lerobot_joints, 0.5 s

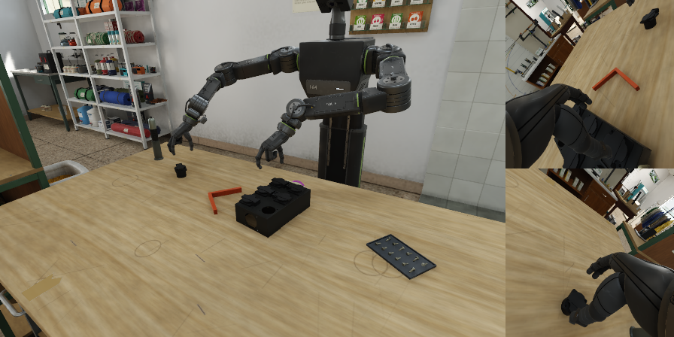R joints 65 68 -83 87 47 -53 65, 566 -452 132, 0 0 -100, 88 -48 0, 64, tips 12 1 105, 20 78 106, 6 78 105, -8 34 56, -18 32 50. L joints 78 23 -96 95 49 -53 50, 539 -29 153, 0 0 -100, -82 57 0, 71, tips 13 2 104, 20 -81 105, 6 -81 106, -8 -34 55, -18 -33 50. Torso joints 750. Base. Camera 1348 487 577, -73 -54 -42, -57 82 -5
{"right_j1.pos": 65.5, "right_j2.pos": 68.0, "right_j3.pos": -82.9, "right_j4.pos": 87.3, "right_j5.pos": 47.0, "right_j6.pos": -52.8, "right_j7.pos": 64.8, "right_grip.pos": 80, "right_thumb_x.pos": 12.4, "right_thumb_y.pos": 1.1, "right_thumb_z.pos": 104.6, "right_index_x.pos": 20.4, "right_index_y.pos": 77.9, "right_index_z.pos": 105.6, "right_middle_x.pos": 5.8, "right_middle_y.pos": 77.8, "right_middle_z.pos": 104.9, "right_ring_x.pos": -8.4, "right_ring_y.pos": 33.8, "right_ring_z.pos": 55.6, "right_little_x.pos": -17.6, "right_little_y.pos": 32.4, "right_little_z.pos": 50.0, "left_j1.pos": 77.8, "left_j2.pos": 23.3, "left_j3.pos": -96.0, "left_j4.pos": 95.5, "left_j5.pos": 49.2, "left_j6.pos": -53.4, "left_j7.pos": 50.3, "left_grip.pos": 88, "left_thumb_x.pos": 13.1, "left_thumb_y.pos": 2.4, "left_thumb_z.pos": 104.3, "left_index_x.pos": 19.9, "left_index_y.pos": -81.3, "left_index_z.pos": 105.2, "left_middle_x.pos": 5.7, "left_middle_y.pos": -81.4, "left_middle_z.pos": 105.5, "left_ring_x.pos": -8.2, "left_ring_y.pos": -34.1, "left_ring_z.pos": 55.4, "left_little_x.pos": -17.6, "left_little_y.pos": -32.9, "left_little_z.pos": 50.3, "t1.pos": 750.3, "forward.pos": 0.0, "left.pos": 0.0, "turn_left.pos": 0.0}

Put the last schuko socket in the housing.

{"right_j1.pos": 66.5, "right_j2.pos": 67.8, "right_j3.pos": -87.3, "right_j4.pos": 81.3, "right_j5.pos": 47.9, "right_j6.pos": -48.7, "right_j7.pos": 66.0, "right_grip.pos": 80, "right_thumb_x.pos": 12.4, "right_thumb_y.pos": 0.8, "right_thumb_z.pos": 104.5, "right_index_x.pos": 20.3, "right_index_y.pos": 78.1, "right_index_z.pos": 105.5, "right_middle_x.pos": 5.8, "right_middle_y.pos": 78.0, "right_middle_z.pos": 104.9, "right_ring_x.pos": -8.4, "right_ring_y.pos": 33.8, "right_ring_z.pos": 55.6, "right_little_x.pos": -17.9, "right_little_y.pos": 32.9, "right_little_z.pos": 49.5, "left_j1.pos": 78.1, "left_j2.pos": 23.5, "left_j3.pos": -95.9, "left_j4.pos": 95.8, "left_j5.pos": 49.6, "left_j6.pos": -53.7, "left_j7.pos": 50.2, "left_grip.pos": 89, "left_thumb_x.pos": 13.1, "left_thumb_y.pos": 2.4, "left_thumb_z.pos": 104.3, "left_index_x.pos": 19.8, "left_index_y.pos": -81.7, "left_index_z.pos": 105.2, "left_middle_x.pos": 5.7, "left_middle_y.pos": -81.9, "left_middle_z.pos": 105.5, "left_ring_x.pos": -8.2, "left_ring_y.pos": -33.8, "left_ring_z.pos": 54.7, "left_little_x.pos": -17.4, "left_little_y.pos": -32.9, "left_little_z.pos": 50.5, "t1.pos": 746.8, "forward.pos": 0.0, "left.pos": 0.2, "turn_left.pos": 0.0}
